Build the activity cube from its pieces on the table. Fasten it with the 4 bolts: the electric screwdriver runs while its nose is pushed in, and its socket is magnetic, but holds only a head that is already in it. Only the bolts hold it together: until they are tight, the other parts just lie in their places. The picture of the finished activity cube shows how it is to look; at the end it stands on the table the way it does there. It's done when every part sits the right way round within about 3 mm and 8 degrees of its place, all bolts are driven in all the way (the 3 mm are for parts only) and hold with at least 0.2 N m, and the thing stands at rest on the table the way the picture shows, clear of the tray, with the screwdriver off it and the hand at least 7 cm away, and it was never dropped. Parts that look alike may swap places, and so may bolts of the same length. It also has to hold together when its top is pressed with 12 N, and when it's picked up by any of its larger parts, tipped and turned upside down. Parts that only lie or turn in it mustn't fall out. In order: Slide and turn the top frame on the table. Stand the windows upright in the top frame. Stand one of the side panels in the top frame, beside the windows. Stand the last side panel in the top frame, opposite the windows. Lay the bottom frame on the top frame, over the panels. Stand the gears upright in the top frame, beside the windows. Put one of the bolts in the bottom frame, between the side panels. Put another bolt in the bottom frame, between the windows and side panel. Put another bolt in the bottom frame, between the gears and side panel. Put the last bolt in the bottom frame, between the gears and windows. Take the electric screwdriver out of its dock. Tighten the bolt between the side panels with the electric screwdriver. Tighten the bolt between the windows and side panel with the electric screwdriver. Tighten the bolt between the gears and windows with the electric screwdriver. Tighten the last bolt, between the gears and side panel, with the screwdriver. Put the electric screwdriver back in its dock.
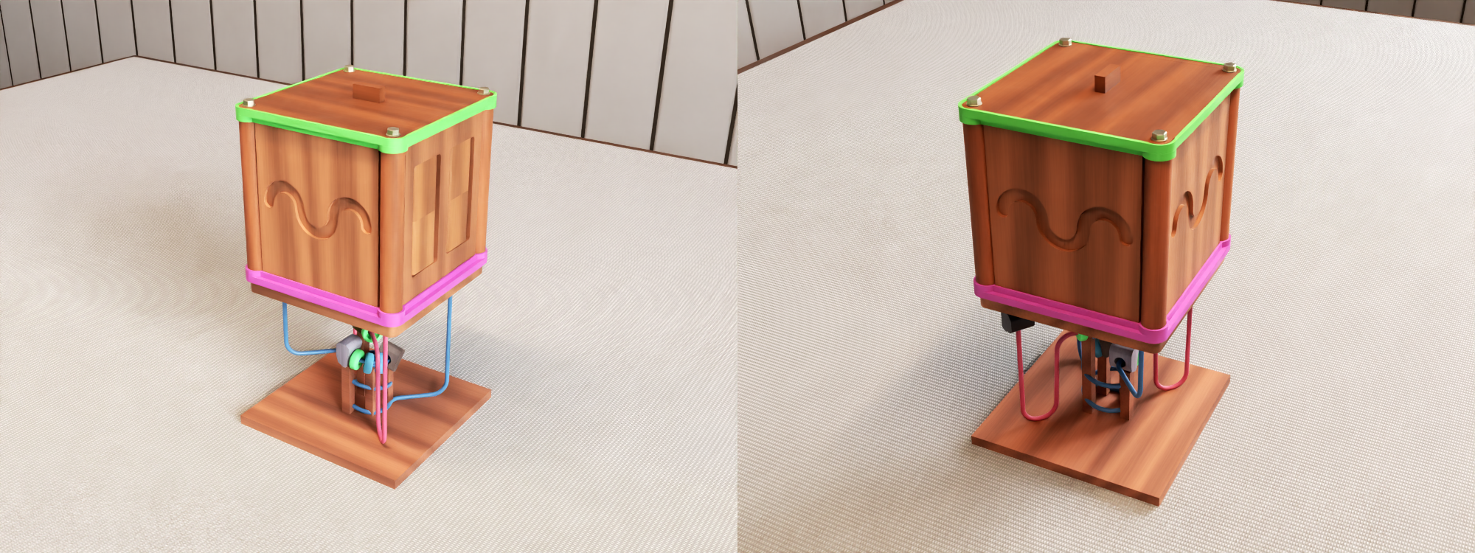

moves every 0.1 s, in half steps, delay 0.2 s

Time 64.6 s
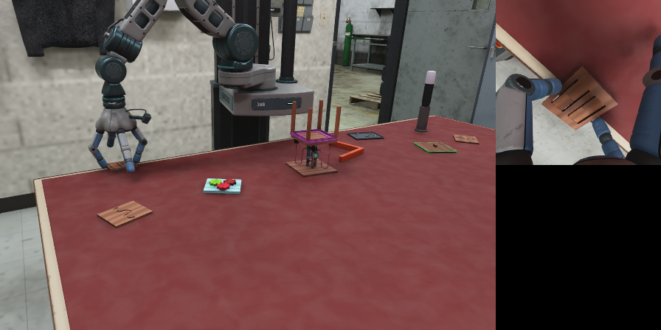C521 R414599515499600500414500450072t500454657i624500638m500545658r376500638e452476538

Rt500501499i498500502m500496498r501500501
Rt500507498i493500506m500488497r505500504
Rt500509498r507500506
Ri493500505r507500506
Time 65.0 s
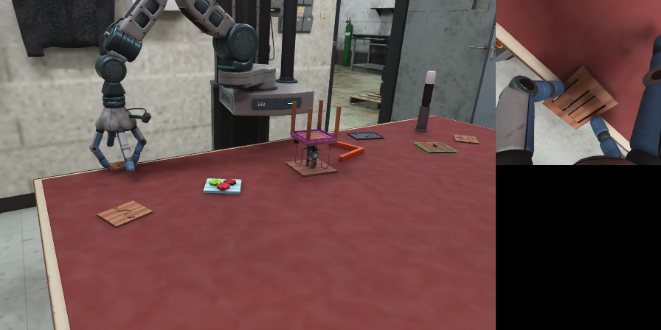C521 R414598516499600500414500450063t500459657i624500638m500540657r376500639e452476538

Rt500505499i493500505r507500505
Ri493500505r507500505
Ri493500505r507500505
Ri493500505r507500505
